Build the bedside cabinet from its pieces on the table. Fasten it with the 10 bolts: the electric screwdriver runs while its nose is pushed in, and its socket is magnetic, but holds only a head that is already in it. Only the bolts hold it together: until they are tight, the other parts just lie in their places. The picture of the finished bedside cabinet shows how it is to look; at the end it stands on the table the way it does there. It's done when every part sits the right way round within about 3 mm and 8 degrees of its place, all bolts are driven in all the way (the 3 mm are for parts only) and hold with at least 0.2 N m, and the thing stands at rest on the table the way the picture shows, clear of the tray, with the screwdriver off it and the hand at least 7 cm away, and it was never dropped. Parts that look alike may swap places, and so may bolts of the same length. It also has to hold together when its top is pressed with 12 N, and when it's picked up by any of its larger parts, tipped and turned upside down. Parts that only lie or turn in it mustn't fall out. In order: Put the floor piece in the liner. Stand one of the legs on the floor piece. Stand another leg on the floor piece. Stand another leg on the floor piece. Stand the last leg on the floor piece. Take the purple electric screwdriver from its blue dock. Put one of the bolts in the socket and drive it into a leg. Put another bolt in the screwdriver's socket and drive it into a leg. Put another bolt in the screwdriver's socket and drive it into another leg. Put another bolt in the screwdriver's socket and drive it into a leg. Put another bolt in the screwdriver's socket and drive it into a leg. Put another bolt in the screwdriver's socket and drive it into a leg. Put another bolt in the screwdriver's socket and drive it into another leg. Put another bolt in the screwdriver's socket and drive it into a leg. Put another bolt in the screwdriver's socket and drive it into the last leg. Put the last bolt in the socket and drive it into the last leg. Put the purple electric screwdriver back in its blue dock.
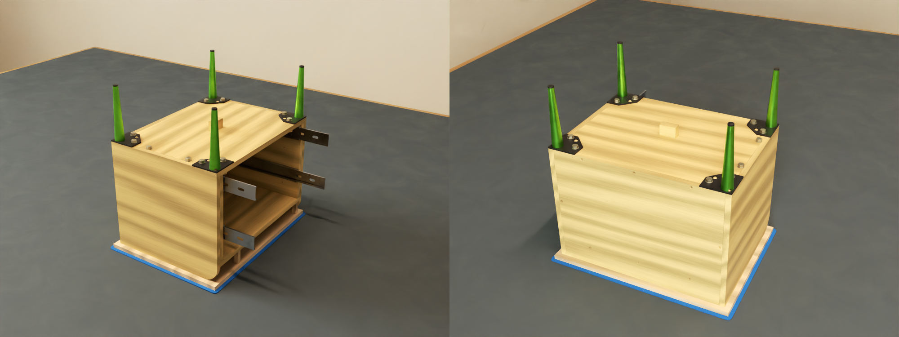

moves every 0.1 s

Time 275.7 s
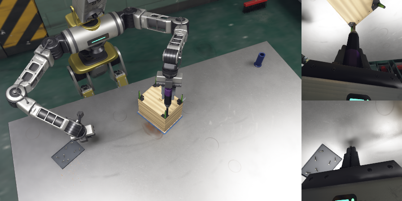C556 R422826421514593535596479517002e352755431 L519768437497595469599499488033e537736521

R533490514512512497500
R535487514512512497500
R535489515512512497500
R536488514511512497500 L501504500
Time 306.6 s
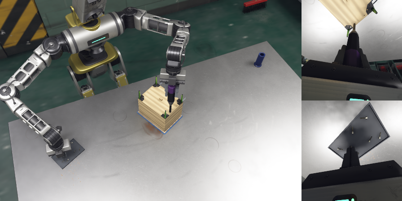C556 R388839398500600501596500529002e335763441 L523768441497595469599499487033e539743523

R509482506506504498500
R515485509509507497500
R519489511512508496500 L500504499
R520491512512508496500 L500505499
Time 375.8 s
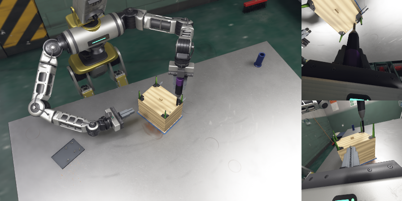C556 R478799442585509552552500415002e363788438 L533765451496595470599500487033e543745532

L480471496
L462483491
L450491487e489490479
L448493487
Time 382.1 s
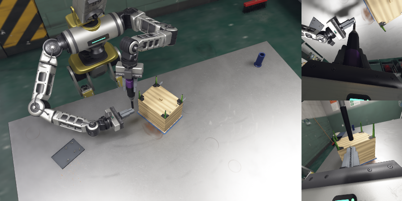C556 R478799442585509552552500415002e363788438 L477752437497595469599500487033e520732504

R500499500500500500508
R501496498
R501491495
R501490495
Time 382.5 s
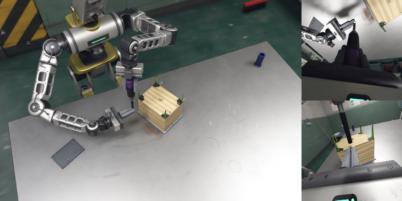C556 R478797441585509552552500415002e364787437 L477752437497595469599500487033e520732504

R500493497
R500495499
R500495500
R500495500
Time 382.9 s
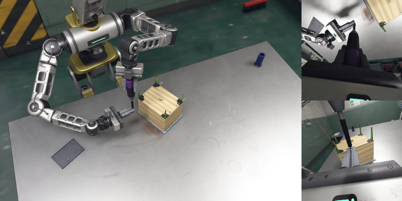C556 R478795440585509552552500415002e364786437 L477752437497595469599500487033e520732504

R500495500
R500493500
R500492500
R501493501502500497500
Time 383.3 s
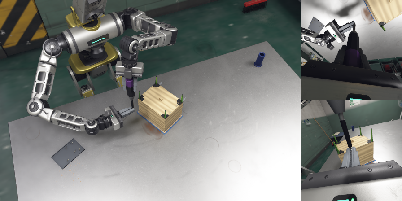C556 R478793440585510552552500415002e364785436 L477751438497595469599499487033e520732504

R501494501504500494500
R501494501503499494500
R500496500502500496500
R500497500502500497500
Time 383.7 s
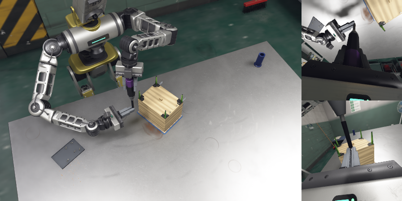C556 R478792440585503552552500415003e364788438 L477751438497595469599499488033e520731504

hold
hold
hold
R500500501
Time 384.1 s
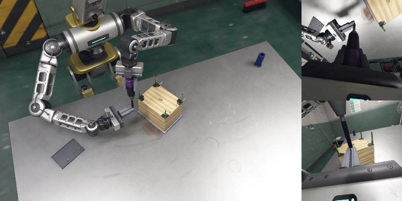C556 R478792440585502552552500415003e364788438 L477751438497595469599499488033e520732504

R500504501
hold
R500501500
hold
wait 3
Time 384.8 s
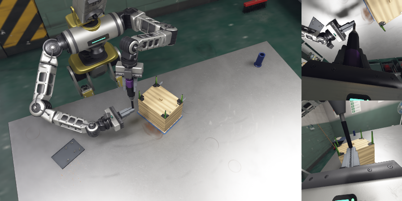C556 R478793440585501553553500415002e365789438 L477752438497595469599499487033e520732504

hold
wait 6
R500500500500500500514
R500500500500500500510
hold
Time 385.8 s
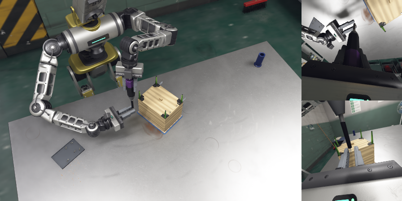C556 R478793440585501553553500415016e365789438 L477752438496595470599500487033e520732504

R500500501
R499502500
R495505498
R490506494501501501500 L501495501
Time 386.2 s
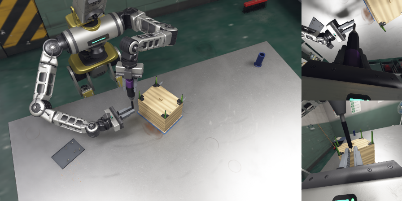C556 R477794440585501553553500415012e364789439 L477752438497595469599499487033e521732504

R483503489502504503500 L503486502
R478500487504507505500 L510481505e503484509
R481498489507510507500 L525488511e515487519
R486497491508512509500 L541497516
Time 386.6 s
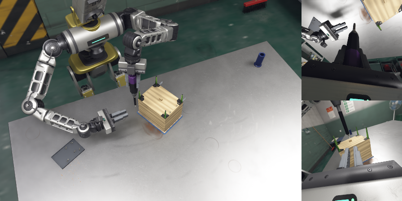C556 R469794435590504544543509410012e354786440 L482747440497595469599499487033e523728508

R489498492509512510500 L549503518
R488498492509512510500 L549504518
R486498492508512510500 L549504519
R486498491508513510500 L549504520e520508531
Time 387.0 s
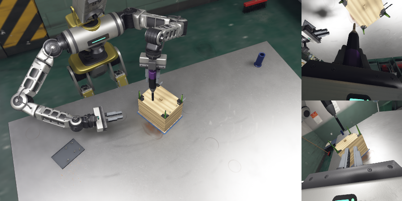C556 R464794431595514527523527406012e344778441 L504749448496595469599500487033e535733520

R486499491509513510500 L550504519
R485500492509512510500 L550503519
R484500491508512510500 L548504519
R484501491508512510500 L543508517
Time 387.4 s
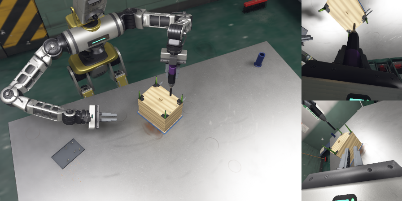C556 R457794427596526511499541409012e336767442 L527751456496595469599500487033e542737533

R484502492509513510500e489468501 L529516512
R483503492509513510500 L515521506e506509514
R482503491509512510500 L505517502
R482504492509512510500e494474504 L500511501
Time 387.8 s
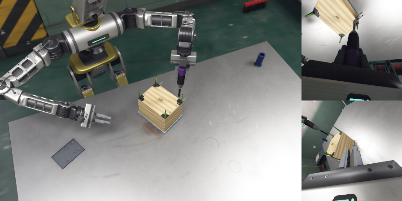C556 R450794424592540497475550417012e332753443 L535759460496595469599500487033e545741540

R482506491509513511500 L499508501
R482505491509513511500 L500503500
R481506491509513510500
R481506491509513510500
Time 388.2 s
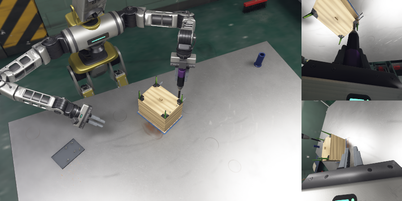C556 R441797420582555486452555432012e329747445 L535762460496595469599500487033e545742541

R481507491509513510500
R481508492509513510500
R481508493509513510500
R481509493509513510500
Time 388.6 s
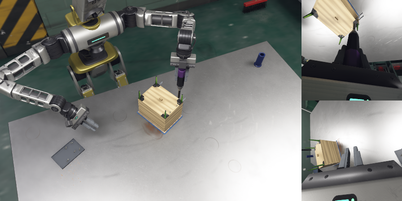C556 R433800416569569479431554451012e327746447 L535762460496595469599500487033e545742541

R481511493509513511500
R481511494508512511500
R481511494508512510500
R481512494509513510500
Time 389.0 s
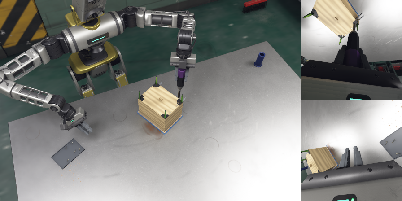C556 R424805413553582477416547473012e327746446 L535762460496595469599500487033e545742541

R481513494509513510500
R481514494508512510500e507495495
R481515495509512510500
R482515495509513510500
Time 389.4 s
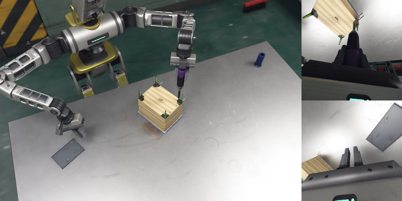C556 R416811411535592480406535497012e330744444 L535762460496595469599500487033e545742541

R482517496508513511500
R483518496508512511500
R483519496509512510500
R483520497509513510500
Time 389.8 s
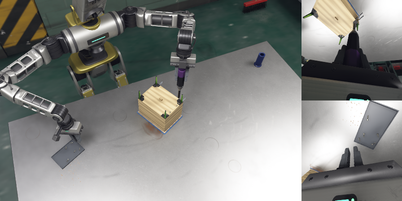C556 R408819409517598488404519519012e335744441 L535762460497595469599500487033e545742541

R484521497508513510500
R485521497508511509500
R488523498507509508500
R492523498504507506500
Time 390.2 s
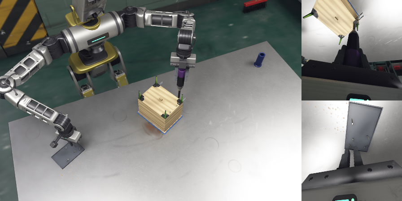C556 R401829408502600499407502537012e341745437 L535762460497595469599500487033e545742541

R496515499
R499506500
R500502500500500500500
hold
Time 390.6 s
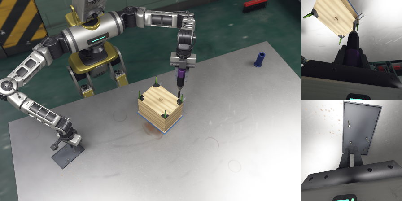C556 R400833407499600500408499540012e342747435 L535762460496595469599500487033e545742541

hold
hold
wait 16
R500502501500500500497 L500500501
R500510501500499500506 L500504501
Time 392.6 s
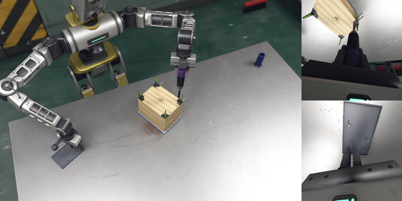C556 R401834407499600500408499540008e343747435 L535762460497595469599500487033e545742541

R500517500 L500507500
R500516500500499500500 L500505500
R499512500 L499502500
R499510500 L499501500
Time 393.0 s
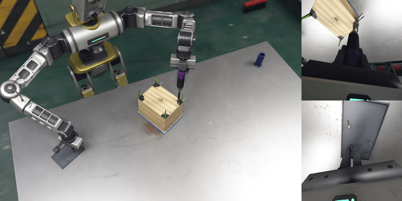C556 R400841407499600500408499538008e345749434 L535765460497595469599500487033e546743541

R500508500 L499502500
L500503501
L500503501
L500503500
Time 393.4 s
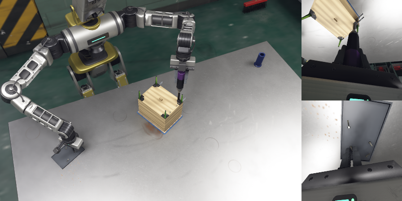C556 R400842407499600500408499538008e345750434 L535767460497595469599500487033e546744542

L500503500
hold
R500501500500500500492
hold
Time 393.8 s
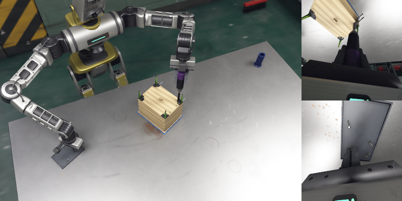C556 R401842407499600500408499538002e345750434 L535767460497595469599499487033e546744542

hold
hold
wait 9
L500502500
L500503500
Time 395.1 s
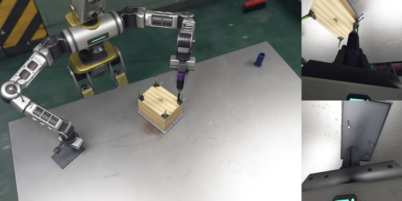C556 R401842407499600500408499538002e345750434 L535767460497595469599499487033e546744542

L500503500
L500503500
hold
hold
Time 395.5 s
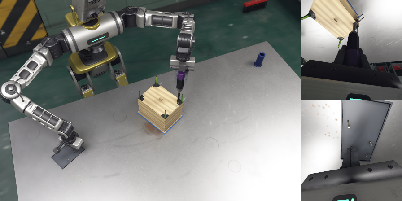C556 R401842407499600500408499538002e345750434 L535767460497595469599499487033e546745542

hold
hold
Le500508496
L500504500
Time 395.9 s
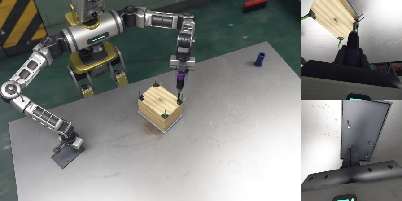C556 R400842407499600500408499538002e345750434 L535767460497595469599499487033e546746542

R500501500
R500500500
R501491500500499499500
R502481500499498498500 L500504499
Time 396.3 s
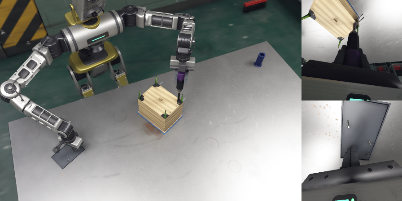C556 R400841408500600500407500538002e345749434 L535768460497595469599500487033e546747541

R508479501496494495500
R513484503493490493500
R515490503492487491500 L500504500
R516492503492487490500
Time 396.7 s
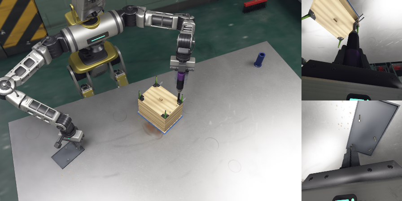C556 R406833409512599491403514521002e340747437 L535768460496595469599500488033e546747541

R516493504492487490500 L500505500
R516494504492487491500
R517493504492487491500
R518492505493487490500
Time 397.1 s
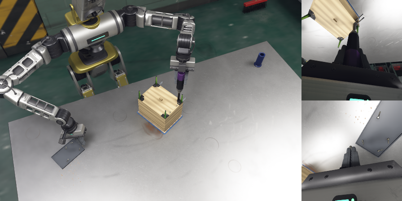C556 R414830411529594483404529499002e336748440 L535768460497595469599500488033e546747542

R517493505493488490500
R517493505492488490500
R518492506492487490500 L500505500
R518492506492487490500
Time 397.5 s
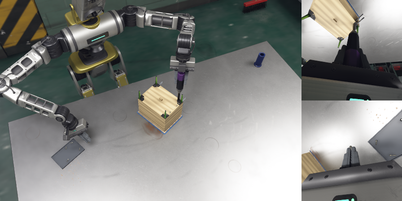C556 R421826413547586479412542477002e333749442 L535768460497595469599500487033e546747542

R518492506492487491500
R519491507492487491500e500499500
R519491507492487490500
R519492507492487490500
